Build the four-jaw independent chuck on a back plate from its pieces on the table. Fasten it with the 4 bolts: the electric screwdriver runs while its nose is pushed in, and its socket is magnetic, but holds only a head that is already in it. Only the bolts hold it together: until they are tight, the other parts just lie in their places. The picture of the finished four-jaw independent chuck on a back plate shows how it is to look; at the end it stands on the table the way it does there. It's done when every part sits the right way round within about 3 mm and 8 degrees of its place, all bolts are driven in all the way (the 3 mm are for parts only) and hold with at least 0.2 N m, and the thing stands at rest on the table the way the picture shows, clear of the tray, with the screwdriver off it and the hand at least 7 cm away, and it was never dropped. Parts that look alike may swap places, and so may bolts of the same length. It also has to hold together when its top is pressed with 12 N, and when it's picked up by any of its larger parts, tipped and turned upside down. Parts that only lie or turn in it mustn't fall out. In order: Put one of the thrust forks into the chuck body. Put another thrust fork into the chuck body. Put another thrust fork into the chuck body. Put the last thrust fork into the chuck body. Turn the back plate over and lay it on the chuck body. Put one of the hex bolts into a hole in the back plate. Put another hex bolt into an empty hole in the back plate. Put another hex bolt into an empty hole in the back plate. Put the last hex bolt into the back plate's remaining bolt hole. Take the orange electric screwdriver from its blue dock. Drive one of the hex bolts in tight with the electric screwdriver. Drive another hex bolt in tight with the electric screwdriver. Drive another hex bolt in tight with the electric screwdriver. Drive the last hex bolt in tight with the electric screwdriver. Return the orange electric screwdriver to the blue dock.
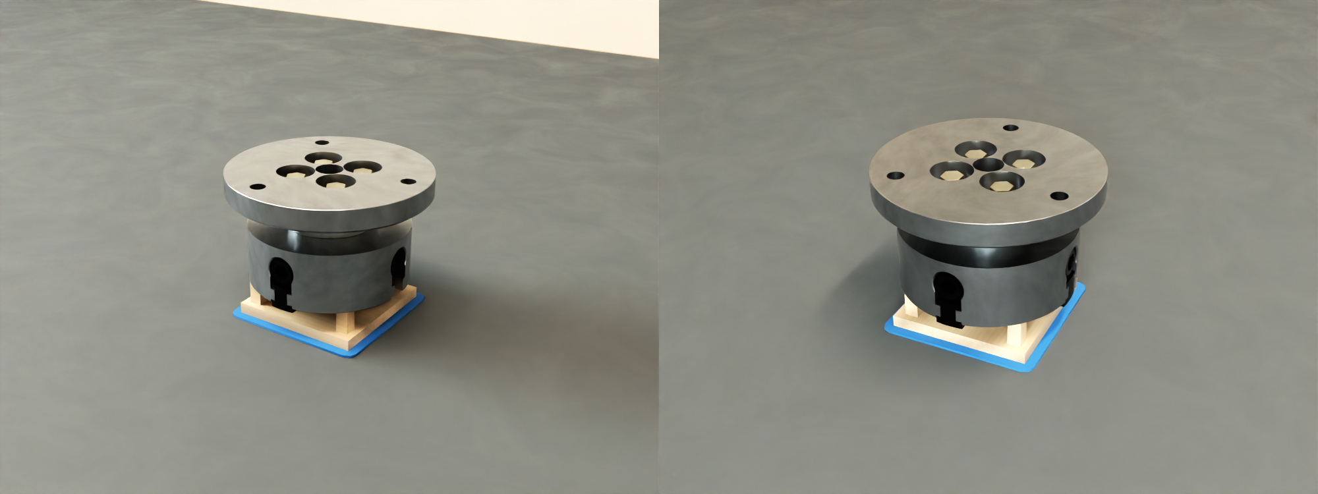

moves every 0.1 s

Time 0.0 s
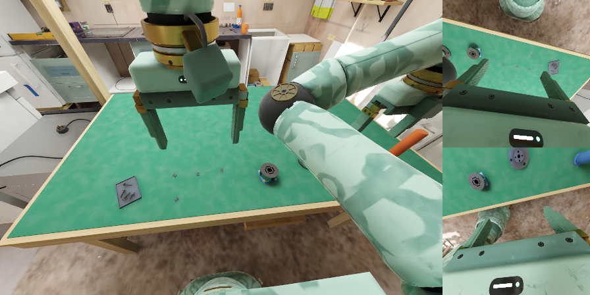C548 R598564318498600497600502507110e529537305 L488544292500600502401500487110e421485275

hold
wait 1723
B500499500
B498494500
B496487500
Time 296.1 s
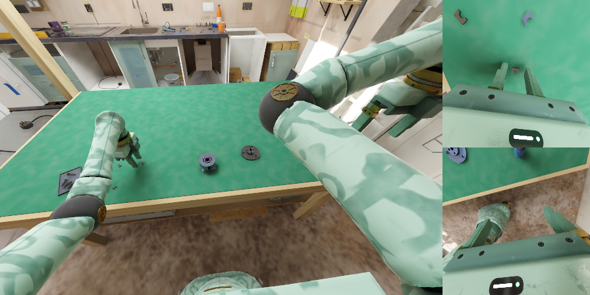C548 R598564318498600497600502507110e529537305 L405631349502600500494500600037e419588276

L500501500
hold
hold
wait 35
L500501499500500499487
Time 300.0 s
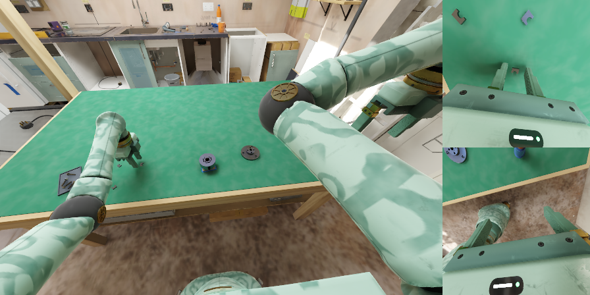C548 R598564318498600497600502507110e529537305 L405632349501600500494500600037e419588276

L500503500
L499505500
L500505501
L500505501
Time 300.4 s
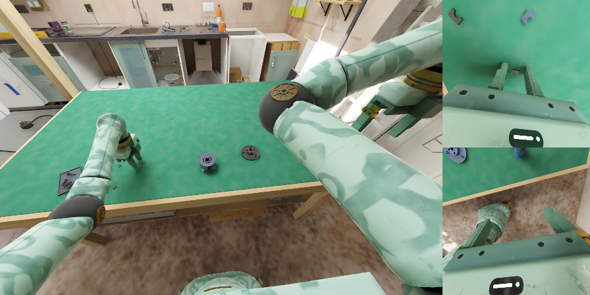C548 R598564318498600497600502507110e529537305 L405634349502600500494500600037e419588276

L501505500
L501504499
L501504499
L500503500
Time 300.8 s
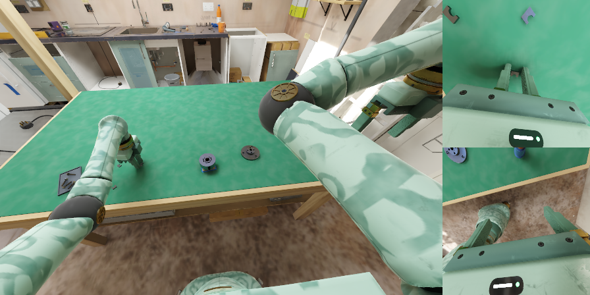C548 R598564318498600497600502507110e529537305 L406636349502600500494500600024e419588276

L500503500500499500500
L500499500500500500500
hold
hold
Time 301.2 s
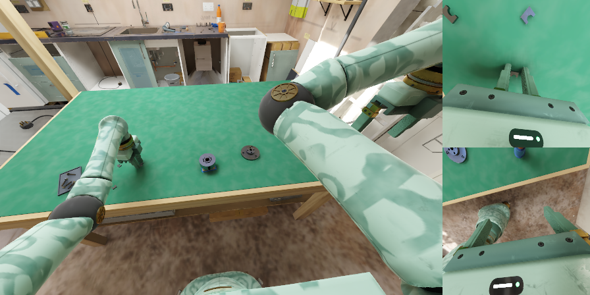C548 R598564318498600497600502507110e529537305 L406636349502600500494500600024e419588276

hold
hold
hold
L500500500500499500477
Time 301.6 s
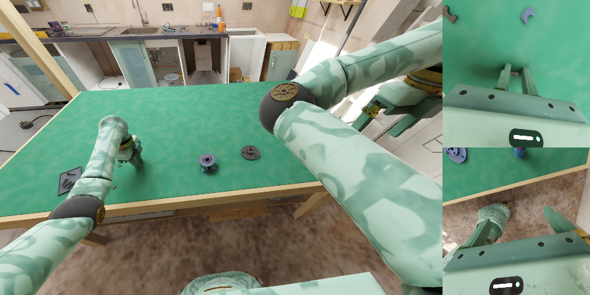C548 R598564318498600497600502507110e529537305 L406636350502600500494500600024e419588276

hold
hold
hold
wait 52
L500497499
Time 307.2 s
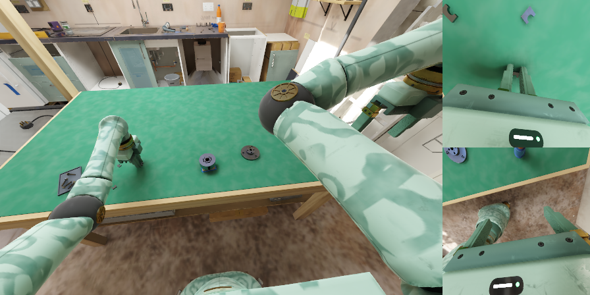C548 R598564318498600497600502507110e529537305 L406636350502600500493500600015e419588276

L499493498
L502487498500501502500
L506482498501502505500
L513479497501505510500
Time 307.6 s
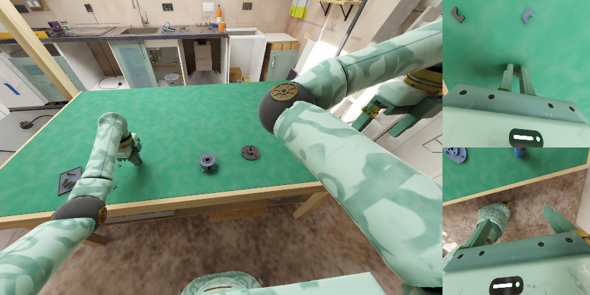C548 R598564318498600497600502507110e529537305 L407631349499600501494499600015e420589275

L521479495502507516500
L530480494503510522500
L537483494505513527500
L542484495506516529500
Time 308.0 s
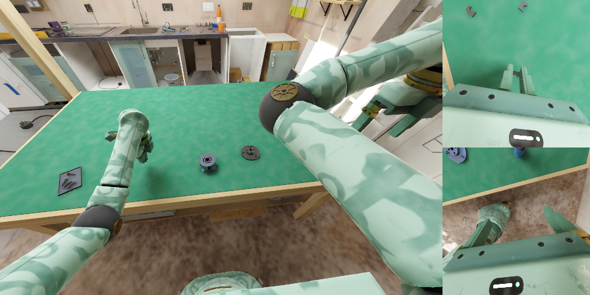C548 R598564318498600497600502507110e529537305 L418623347471595508509494599015e429595272

L545486497508517528500
L546488497509518526500
L546490495510520525500
L547491494512522524500
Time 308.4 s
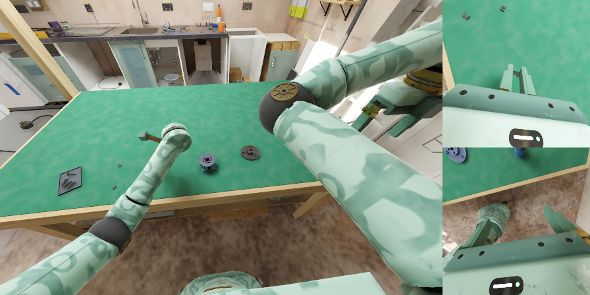C548 R598564318498600497600502507110e529537305 L438617345442576531537491592015e434600267

L548492495513523522500
L547492496513524519500e491498502
L548493497513525518500
L548495498513526516500
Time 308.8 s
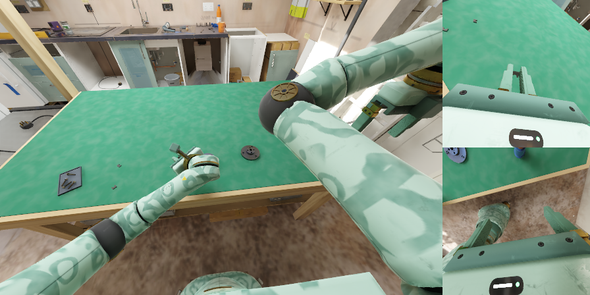C548 R598564318498600497600502507110e529537305 L459614343439549563568491573015e432600267

L551498498513528515500
L549502499512527512500
L547506500511526510500
L538509503509522507500e500484517
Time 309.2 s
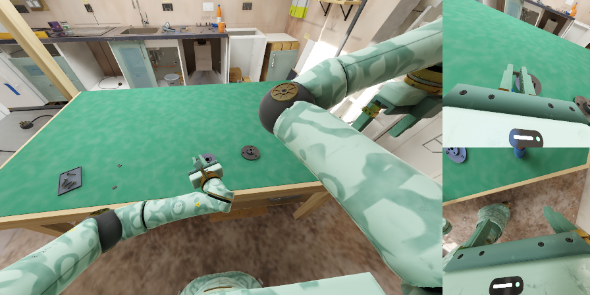C548 R598564318498600497600502507110e529537305 L481615341461526589591496541015e430595272

L527510505506517505500
L515509506503510503500
L506508506501505501500
L501505504
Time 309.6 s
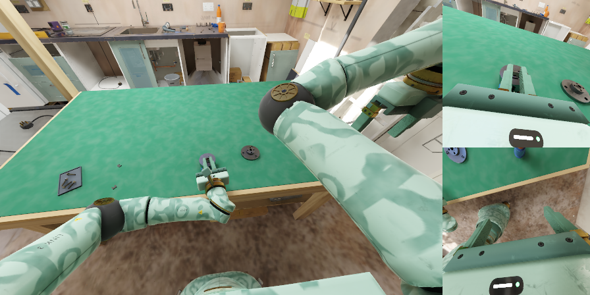C548 R598564318498600497600502507110e529537305 L488618342475518595597499526015e431592276

hold
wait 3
L500500500
hold
hold
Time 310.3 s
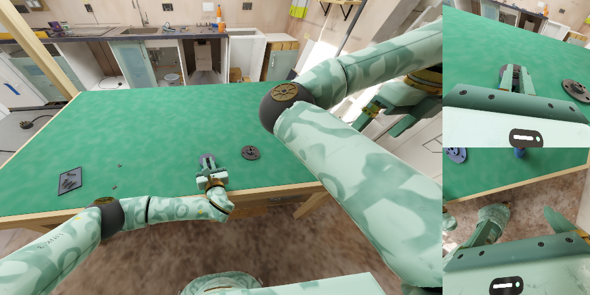C548 R598564318498600497600502507110e529537305 L488620343476518595597499525015e431591276

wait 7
L500500499
L501502498
L501503498
L500503499
L500502499
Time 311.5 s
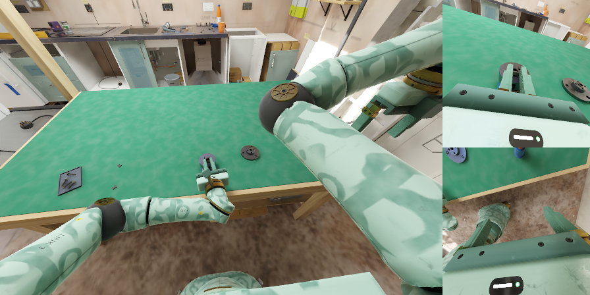C548 R598564318498600497600502507110e529537305 L489621343476518595597498525015e431592276

L500502499
hold
L500502500
hold
L500502501
hold
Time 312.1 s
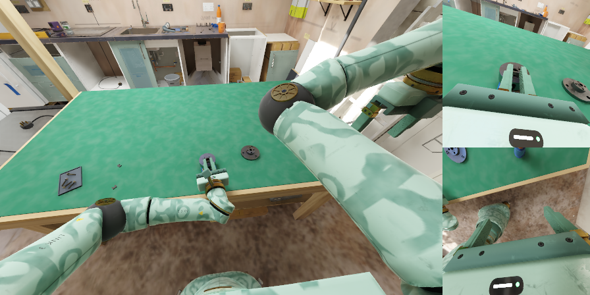C548 R598564318498600497600502507110e529537306 L489621343476518595597498525015e432592276

L499502502
hold
hold
L499501501500500501500
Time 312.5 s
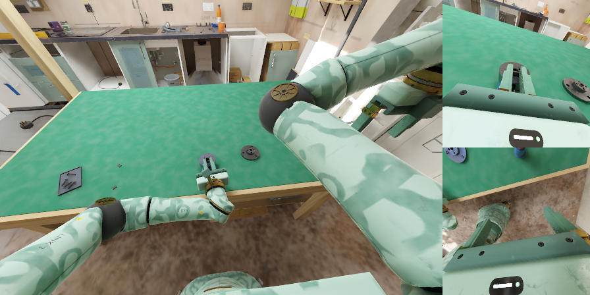C548 R598564318498600497600502507110e529537306 L488621343476518595597498525015e432592276

L499500501502500501500
hold
L499501501503500501500
L500501501504500501500
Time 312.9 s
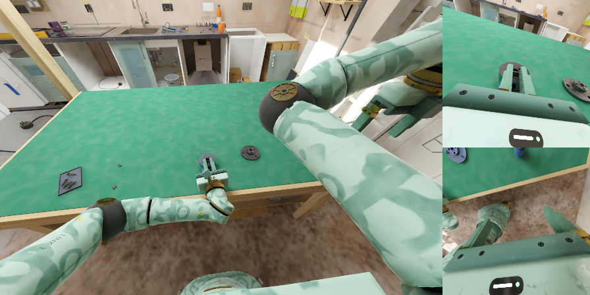C548 R598564318498600497600502507110e529537306 L488621343476515596597499524015e432592276

L500500501504499501500
L500500501504499501500
L500500500505500501500
L500500500504500501500
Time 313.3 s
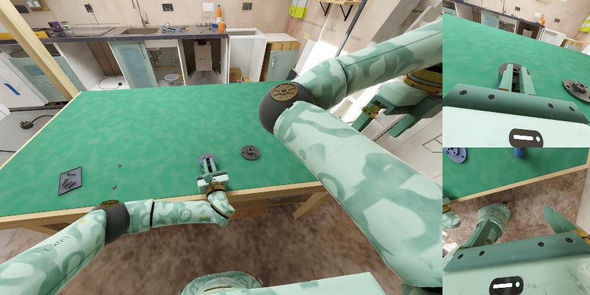C548 R598564318498600497600502507110e529537306 L489622343476509597597498525015e434593275

hold
L499500500
hold
L499501500
L500502500
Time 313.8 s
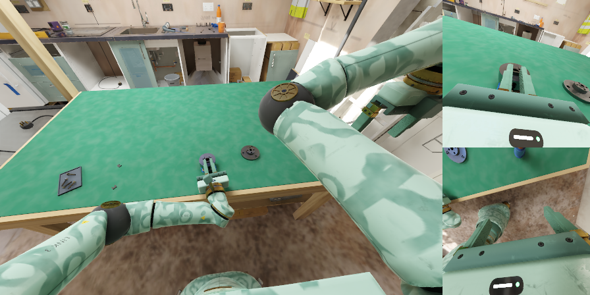C548 R598564318498600497600502507110e529537306 L489622343475507597597499525015e434594274

hold
hold
hold
L500502500
hold
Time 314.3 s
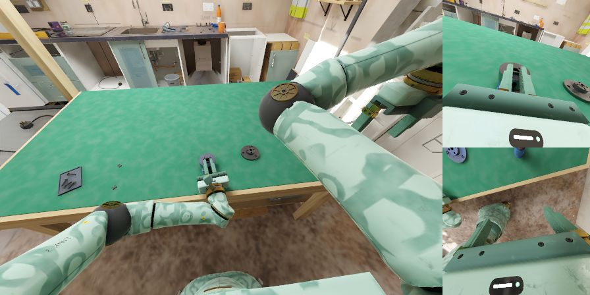C548 R598564318498600497600502507110e529537306 L489622343475507597597499525015e434594274

hold
hold
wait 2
L500501500500500500515
L500501500500500500507
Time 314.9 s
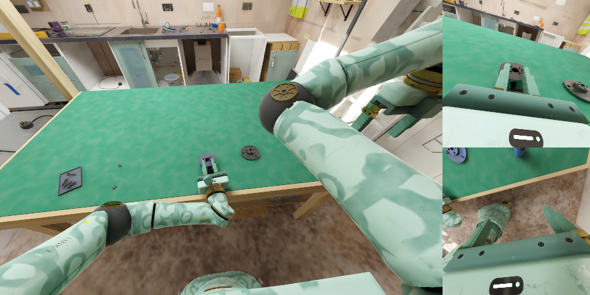C548 R598564318498600497600502507110e529537306 L489622343476506597597499525028e434594274

hold
hold
hold
hold
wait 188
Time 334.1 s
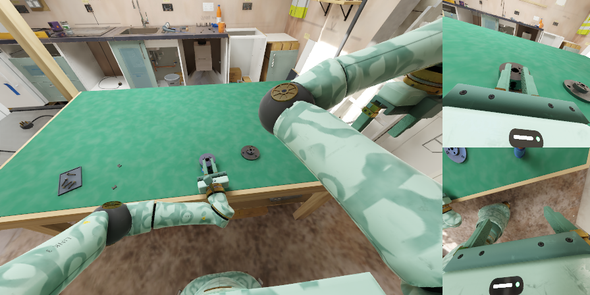C548 R598564318498600497600502507110e529537306 L489622343475506597597499525022e434594274

L499498500
L499495500
L495489500499499499500
L490485500497496497514
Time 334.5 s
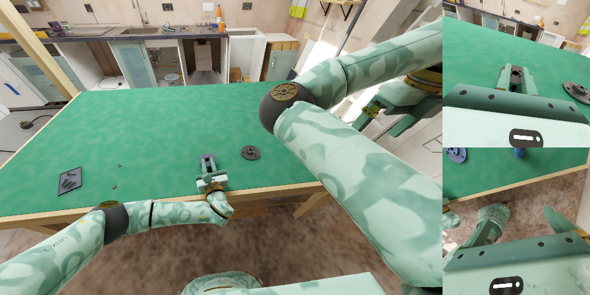C548 R598564318498600497600502507110e529537305 L487620343474508596597498526023e433593274

L479486501495491495500
L470491500493485492500
L458496499491480488500
L450500499489476485500
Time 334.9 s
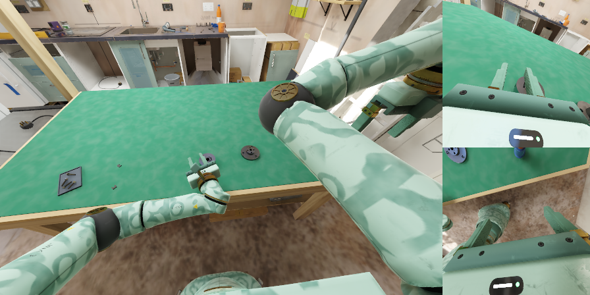C548 R598564318498600497600502507110e529537305 L473616344456524587587489548036e428595271

L446504498489473484500e496511486
L447506497491472483500
L447506497493471481500
L448504497494471481500
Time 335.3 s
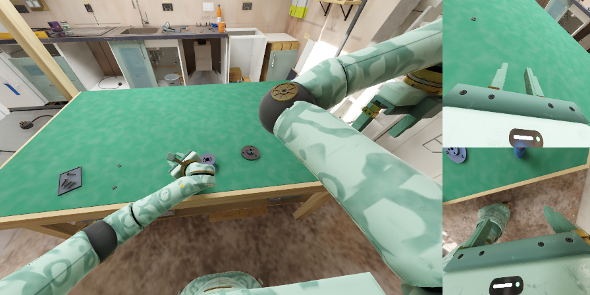C548 R598564318498600497600502507110e529537305 L450618344436548560558478579036e427600265

L450503497495471481500
L452503496496471480500
L453504496498471480500e507500501
L455504497499471480500
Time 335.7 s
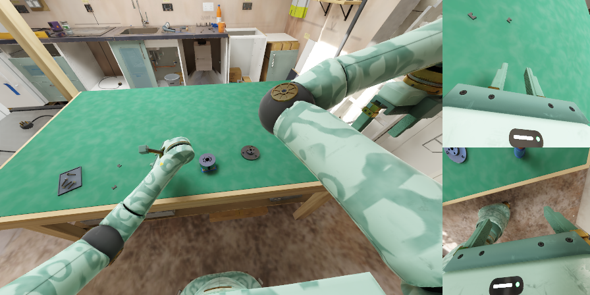C548 R598564318498600497600502507110e529537305 L429619344434569531515472595036e430602264

L457503498500471480500
L460503497501472479500
L460502498502472479500
L461502499502472479500
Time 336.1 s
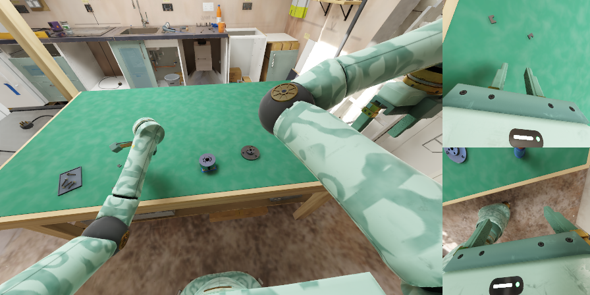C548 R598564318498600497600502507110e529537305 L410621343450587508467473591036e432599268

L461502501503473479500
L463503502504474480500
L462502502505473480500
L464501502505474479500e476479515
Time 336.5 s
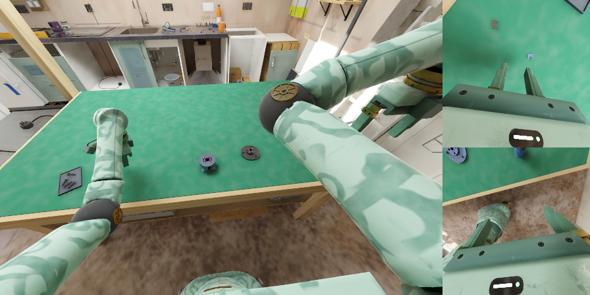C548 R598564318498600497600502507110e529537305 L393623343477597498430485569036e428592275

L467503502505477481500
L472507502505480484500
L480512502504486488500
L487515501502491493500
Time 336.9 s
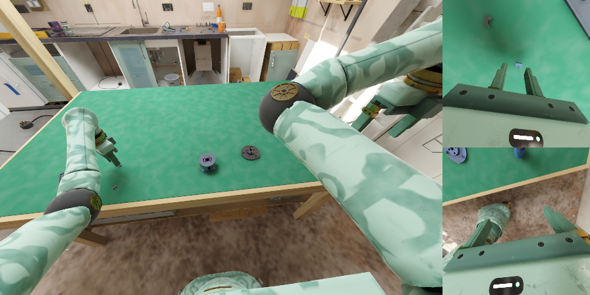C548 R598564318498600497600502507110e529537305 L382627343499600501413499549036e418584278

L492515500501496497500
L496512500
L499507500
hold
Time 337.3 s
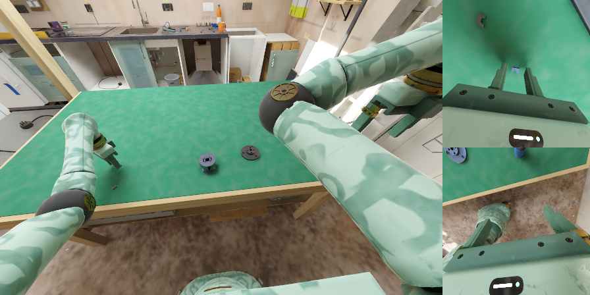C548 R598564318498600497600502507110e529537305 L381632343501600501412500547036e415584277

hold
L500500499
hold
hold
L500499500
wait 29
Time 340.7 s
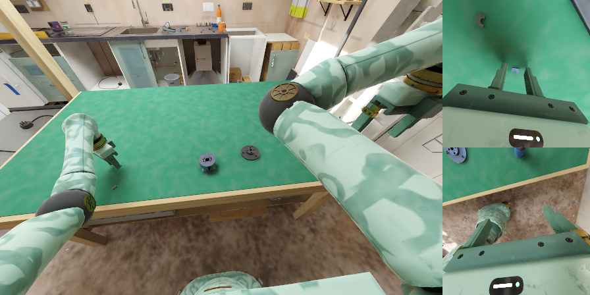C548 R598564318498600497600502507110e529537305 L381632343500600501412500547036e414584277

L500500500500500500487
L500501500
L500503500
L500505499
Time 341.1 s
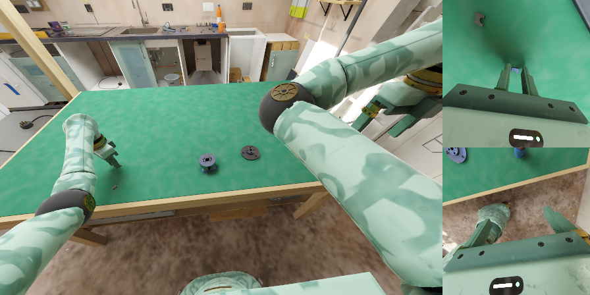C548 R598564318498600497600502507110e529537305 L381632343501600501412500547023e414584277

L499506499
L499506500
L500505500
L500504500
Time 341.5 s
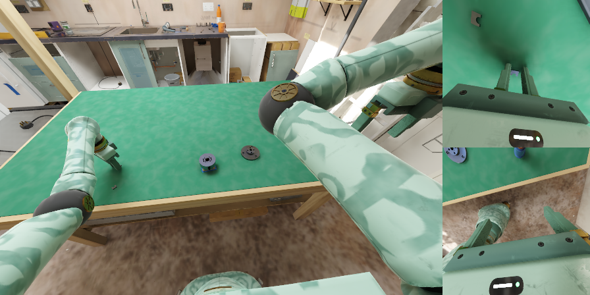C548 R598564318498600497600502507110e529537305 L380635343501600501412500547023e414584277

L500504499
L499504499
L500499500
L500499499
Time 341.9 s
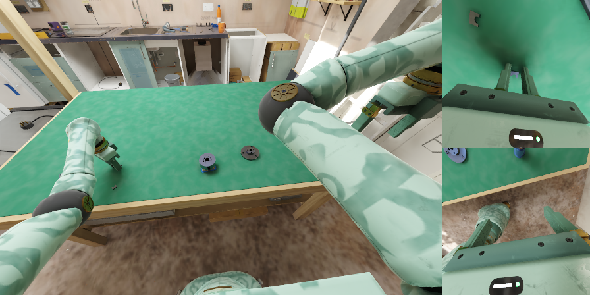C548 R598564318498600497600502507110e528537306 L380636343501600501412500547023e413584277

hold
hold
hold
L500500500
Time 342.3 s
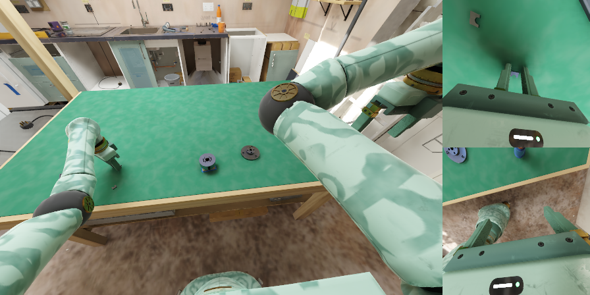C548 R598564318498600497600502507110e529537305 L380636343500600501412500547023e414584277

L500500500500500500477
hold
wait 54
L500498499
L500494499
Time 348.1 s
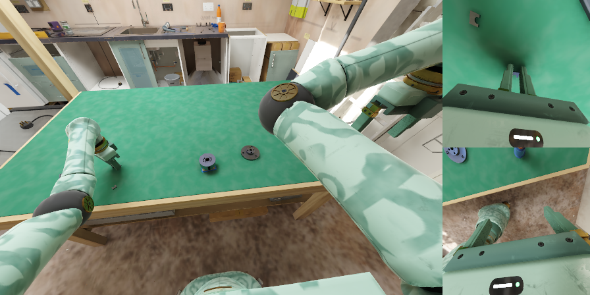C548 R598564318498600497600502507110e529537305 L380636343500600501412500547015e414584277

L502489499501501501500
L505484500503502503500
L510481502506503507500
L518481504511506512500
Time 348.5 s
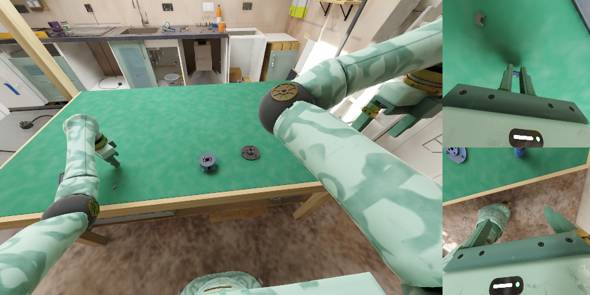C548 R598564318498600497600502507110e529537305 L382630343496600506413493549015e417588275

L525483505514509517500
L531485505517512521500
L534486505519515524500
L534487505519517524500
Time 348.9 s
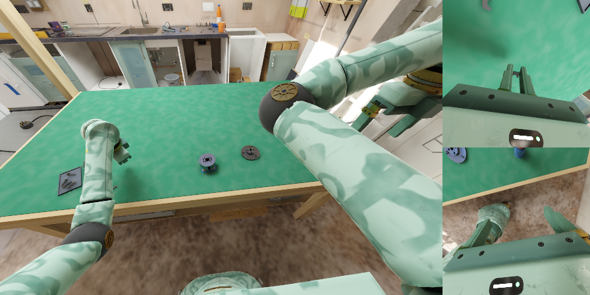C548 R598564318498600497600502507110e529537305 L394622346471590531429458556015e423601262

L532488506517518524500
L530490506516519525500
L530491506516521525500
L531490505515522525500
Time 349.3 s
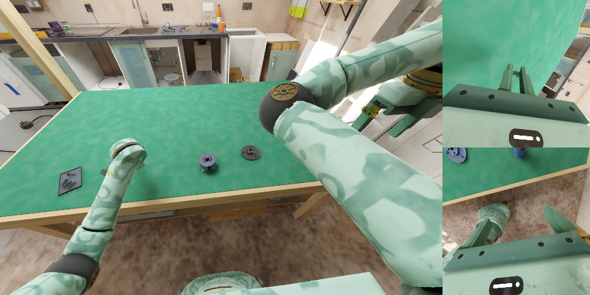C548 R598564318498600497600502507110e529537305 L408617348455566560465425556015e417606249

L532489505514523525500
L532489504513523525500
L531490503512524525500
L531492504512524525500
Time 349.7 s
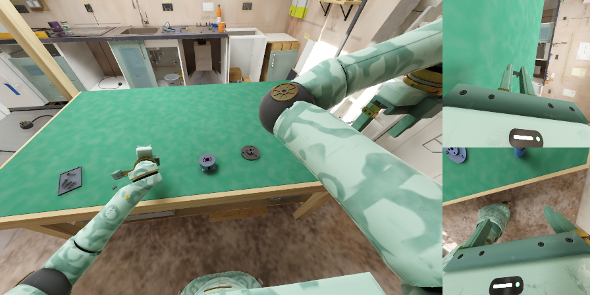C548 R598564318498600497600502507110e529537305 L422612349460537584511411545015e407604243

L531493505512524524500e474485501
L532495504511524524500
L533496503510525524500
L533496502510526524500
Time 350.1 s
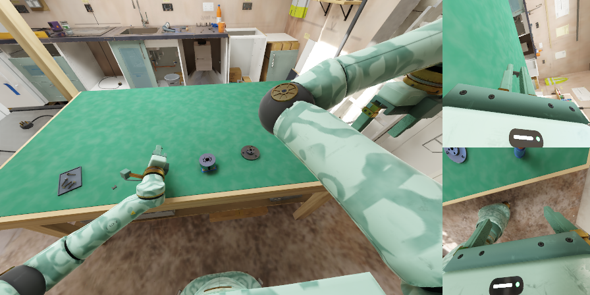C548 R598564318498600497600502507110e529537305 L437610350482513598553417521015e399599244

L533496502510526524500
L532497502510527523500
L532497501510527522500
L533498500509528522500
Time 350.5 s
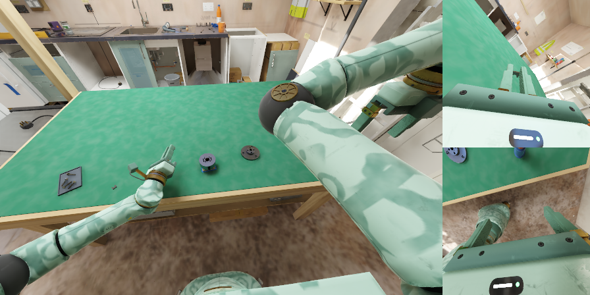C548 R598564318498600497600502507110e529537305 L451609350517499599577438486015e392592248

L534499500509528522500e489478520
L532501499509528521500
L532502497509530520500
L532503496507530519500
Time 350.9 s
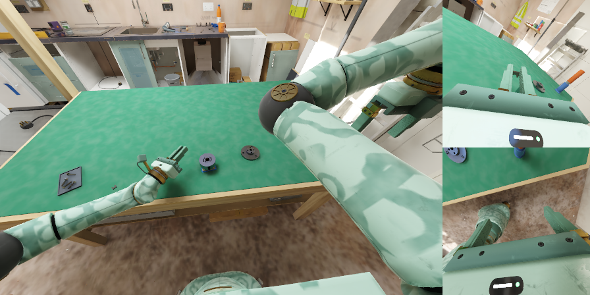C548 R598564318498600497600502507110e529537305 L464610349550497586580463452015e389584257

L532503496507530518500
L533504495507531517500
L532507495506531516500
L530509496504530514500
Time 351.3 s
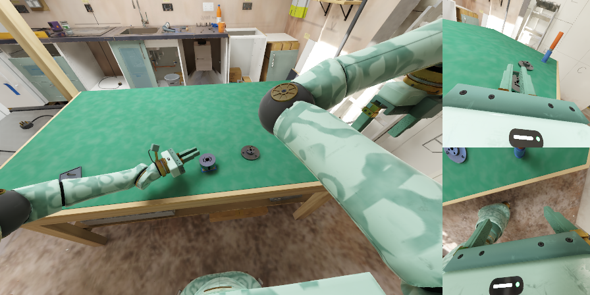C548 R598564318498600497600502507110e529537305 L478613346585507553553489416015e394570273

L528510497503526512500
L524510497503520509500
L518510498502513506500
L511508500501506503500
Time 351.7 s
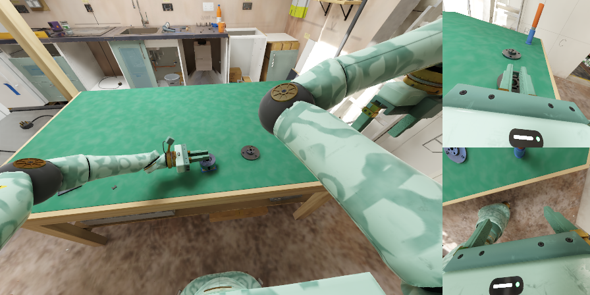C548 R598564318498600497600502507110e529537305 L487618344595517526527498404015e406564285

L507506501
hold
hold
hold
